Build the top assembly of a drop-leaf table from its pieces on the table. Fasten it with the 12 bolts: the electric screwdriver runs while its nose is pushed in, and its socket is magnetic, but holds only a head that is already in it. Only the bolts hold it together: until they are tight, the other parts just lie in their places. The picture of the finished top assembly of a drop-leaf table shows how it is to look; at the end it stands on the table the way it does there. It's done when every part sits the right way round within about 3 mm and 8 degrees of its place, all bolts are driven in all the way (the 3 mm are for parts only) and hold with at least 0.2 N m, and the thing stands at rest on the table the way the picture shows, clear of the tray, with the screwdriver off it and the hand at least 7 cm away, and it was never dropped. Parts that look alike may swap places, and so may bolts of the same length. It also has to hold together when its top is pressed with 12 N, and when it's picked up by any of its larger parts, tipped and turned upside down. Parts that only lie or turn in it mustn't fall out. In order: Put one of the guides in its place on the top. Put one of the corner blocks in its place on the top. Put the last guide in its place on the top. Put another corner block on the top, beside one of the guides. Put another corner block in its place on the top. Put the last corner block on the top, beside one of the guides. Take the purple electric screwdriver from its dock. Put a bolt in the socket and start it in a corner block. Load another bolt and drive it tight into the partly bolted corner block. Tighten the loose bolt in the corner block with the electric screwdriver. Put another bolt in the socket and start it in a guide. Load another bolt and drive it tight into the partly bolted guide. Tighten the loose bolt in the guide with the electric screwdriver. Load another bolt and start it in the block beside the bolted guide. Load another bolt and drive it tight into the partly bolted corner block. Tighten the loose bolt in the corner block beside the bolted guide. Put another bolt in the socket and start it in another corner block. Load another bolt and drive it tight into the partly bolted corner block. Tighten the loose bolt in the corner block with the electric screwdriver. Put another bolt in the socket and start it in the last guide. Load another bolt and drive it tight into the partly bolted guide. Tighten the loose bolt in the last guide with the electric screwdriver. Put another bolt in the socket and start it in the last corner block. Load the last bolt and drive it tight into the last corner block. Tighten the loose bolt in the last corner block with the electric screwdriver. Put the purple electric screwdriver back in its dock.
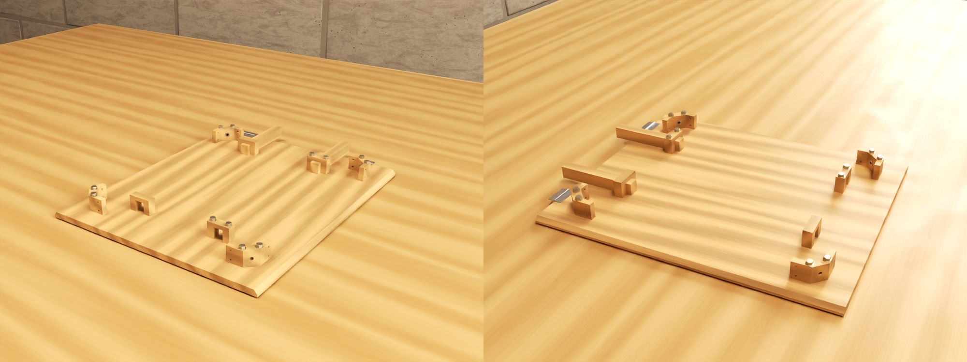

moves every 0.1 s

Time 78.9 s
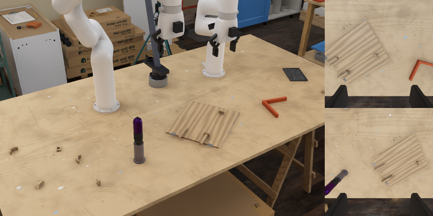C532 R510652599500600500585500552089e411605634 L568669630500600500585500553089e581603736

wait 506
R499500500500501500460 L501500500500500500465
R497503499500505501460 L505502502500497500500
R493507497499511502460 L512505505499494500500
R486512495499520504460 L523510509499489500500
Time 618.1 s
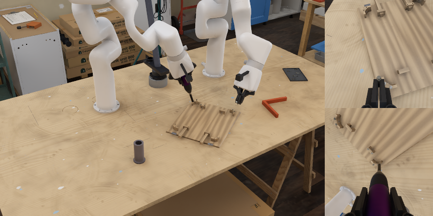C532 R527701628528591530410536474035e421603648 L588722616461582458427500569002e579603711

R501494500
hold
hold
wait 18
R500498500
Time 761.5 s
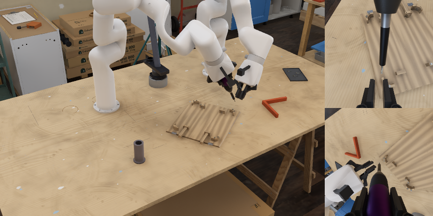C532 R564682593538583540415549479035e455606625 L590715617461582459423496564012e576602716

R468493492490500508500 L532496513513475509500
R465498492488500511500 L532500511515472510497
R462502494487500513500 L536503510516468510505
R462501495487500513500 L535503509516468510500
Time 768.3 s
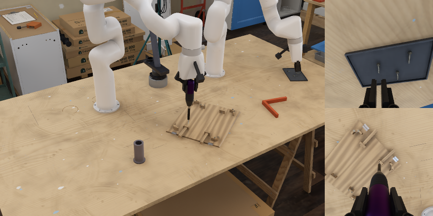C532 R529689588501600501405501468035e438602639 L686730714526597495518500598007e596605721

hold
hold
hold
hold
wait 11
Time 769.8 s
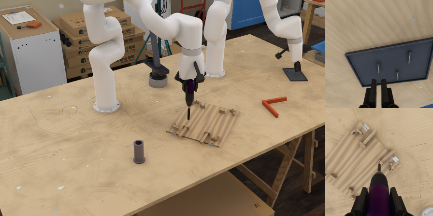C532 R529689588501600501405501468035e438602639 L686730714526597495518500598007e596605721

hold
hold
hold
hold
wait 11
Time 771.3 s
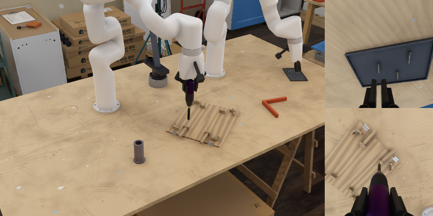C532 R529689588501600501405501468035e438602639 L686730714526597495518500598007e596605721

hold
hold
hold
hold
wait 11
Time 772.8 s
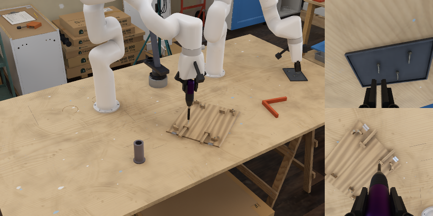C532 R529689588501600501405501468035e438602639 L686730714526597495518500598007e596605721

hold
hold
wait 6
R500500500 L500502500
R500502499 L500507500
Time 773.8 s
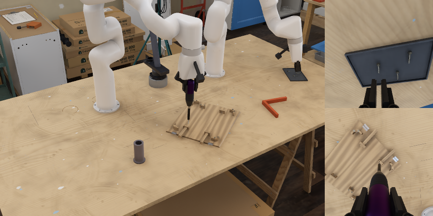C532 R529689588501600501405501468035e438602639 L686730714526597495518500598007e596605721

R500503499 L500512499e511504500
R500503499 L501514499
L501513499
R500501500 L501510499
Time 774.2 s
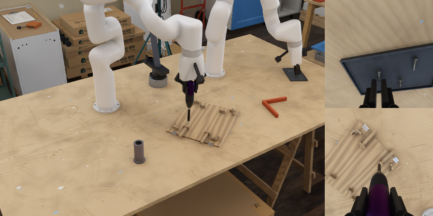C532 R529690588501600501405501468035e439602638 L686735713525597496518500598007e601607721

R500501500 L500507500
R500501500 L501504501
R500501500 L500502501
L500501500
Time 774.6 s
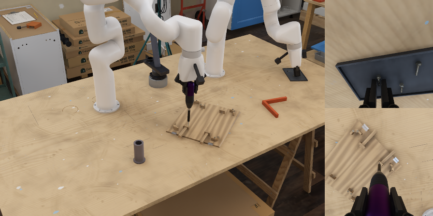C532 R529691588501600501405501468035e439602638 L687738714526597495518500598007e602608720

R500501500 L500501500
R500500500 L500502500
hold
R500500500 L500501500
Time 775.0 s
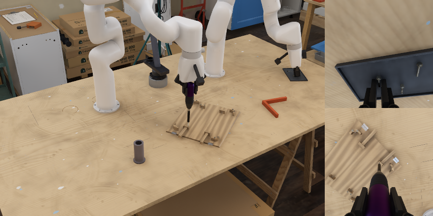C532 R529692588501600501405501468035e439602638 L687738714526597495518500598007e603608720

R500501500 L501501500
L501502500
R500501500
hold
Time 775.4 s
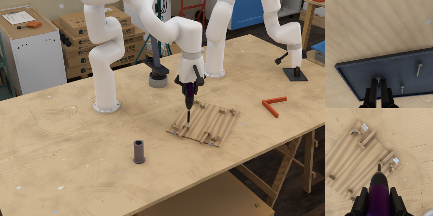C532 R529692588501600501405501468035e439602638 L687738714526597495518500598007e603608720

hold
L500502500500500500495
hold
hold
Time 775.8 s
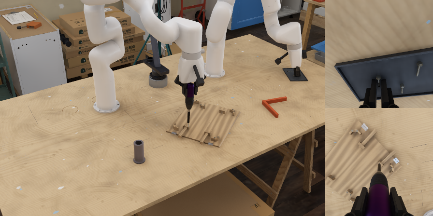C532 R529693588501600501405501468035e439602638 L687738714526597495518500598007e603608720

hold
hold
hold
hold
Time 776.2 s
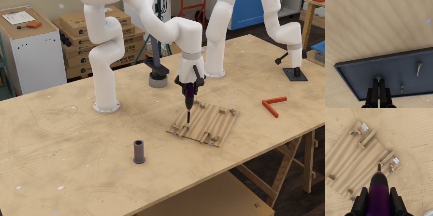C532 R529693588501600501405501468035e439602638 L687738714526597495518500598002e603608720

hold
hold
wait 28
L499500500
R501500500 L499495500
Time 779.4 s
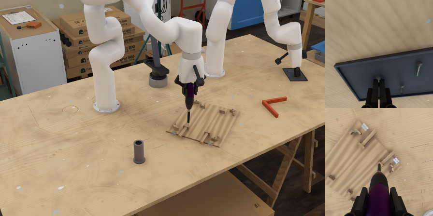C532 R529693588501600501405501468035e439602638 L687738714525597495518500598002e603608720

R501502500 L498488498500502500500
R501505500 L497480490502509501500
R500505500 L494478482504518502500
R500504500 L492482474505528502500
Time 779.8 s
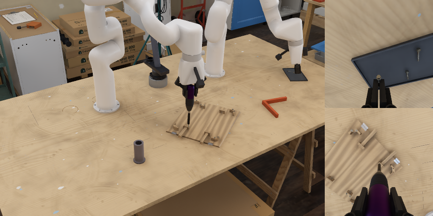C532 R530695588501600501405501468035e440602637 L685731708524597495535496594002e597605721

R500502500 L489487470506534503500
R500502500 L488491467506537503500
L488492467505537503500
R500501500 L487493468504537503500
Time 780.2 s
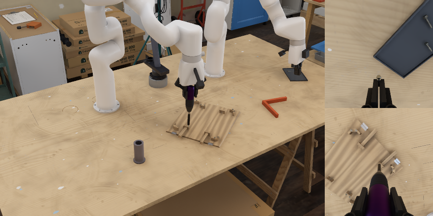C532 R530696588501600501405501468035e440602637 L680727696516598492578492563002e592604721

R500501500 L486493468503536503500
R500502500 L486492469502537502500
R499502500 L485493471502537502500
R499503500 L483495472501537501500
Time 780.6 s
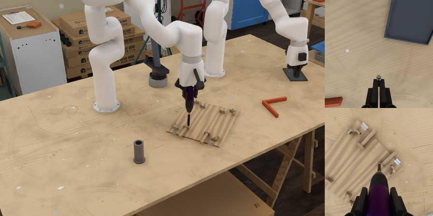C532 R530696588501600501405501468035e441602637 L674724683509599489599493514002e590604720

R499504500 L482497472501536501500
R499506501 L481498472500537501500
R498506501 L481498472499537501500
L480498473498537500500
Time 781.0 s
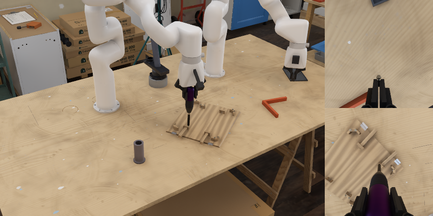C532 R529697588501600501405501468035e441602637 L666723671501599486592494461002e588603719

L478498473498537500500
L477499474497537500500
L477500476496536500500
L477501475496537499500
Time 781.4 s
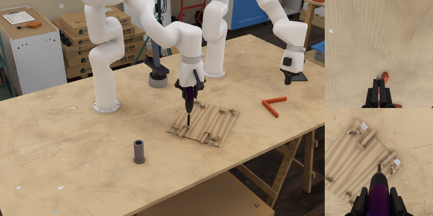C532 R529697588501600501405501468035e440602637 L656723661493598483559491420002e587603718

L477501475495537499500
L477501476494536499500
L477500476494536499500
L477500477493536498500
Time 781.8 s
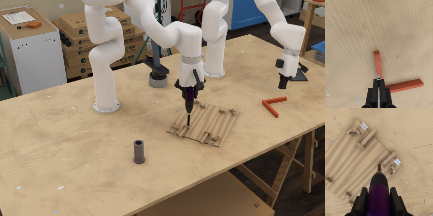C532 R529697588501600501405501468035e440602637 L646723651486597481512483402002e587603716

L477500476492537498500
L476500477492536498500
L476500477491536497500
L476499477490536497500
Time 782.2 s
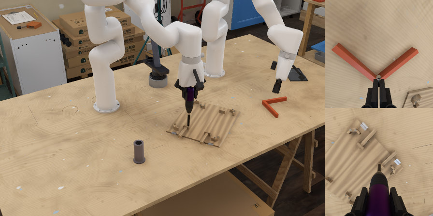C532 R529697588501600501405501468035e440602637 L636723641478595479461472413002e587604714

L475500479489536497500
R499504501 L474499479489536497500
L473500482488535497500
L472500483487535497500
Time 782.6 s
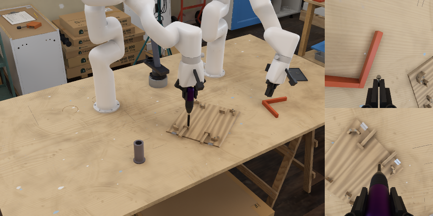C532 R529697588501600501405501468035e440602637 L625722633471593476423463448002e587604713

L472501485487535496500
L471500486486535495500
L474500490487530496500
L484500495492518498500
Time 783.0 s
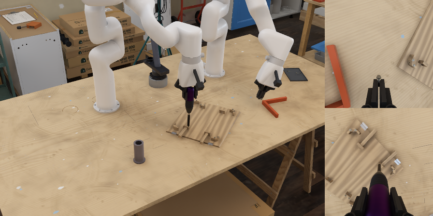C532 R529697588501600501405501468035e440602637 L614723628465590474407462496002e586604712

hold
hold
hold
L500500500500500500500
L491500498495510498500
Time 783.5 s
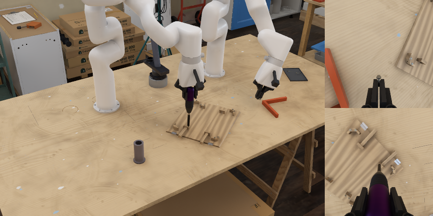C532 R529697588501600501405501468035e440602637 L613723628464590474407462498002e586604712

L479500496489523496500
L469501496486531495500
L468501497484532495500
L466501499483532495500
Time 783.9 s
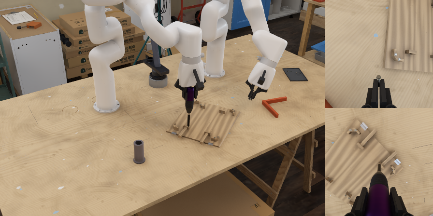C532 R529697588501600501405501468035e440602637 L602723627459587473413471539002e583604712

L465502499482532495500
L465502499482531494500
L468500499483529494500
L474497498487522496500
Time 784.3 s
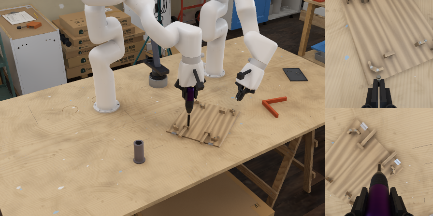C532 R529697588501600501405501468035e440602637 L588723627453583471438493578002e580603714

L482494497492513498500
L492494498
L496497499499502500500
hold
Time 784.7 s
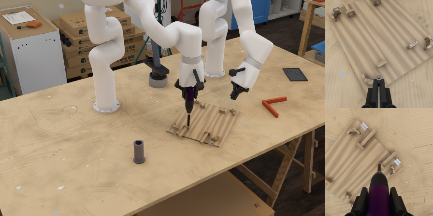C532 R529697588501600501405501468035e440602637 L583721626451582470448500585002e577603715

hold
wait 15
R499504501
hold
hold
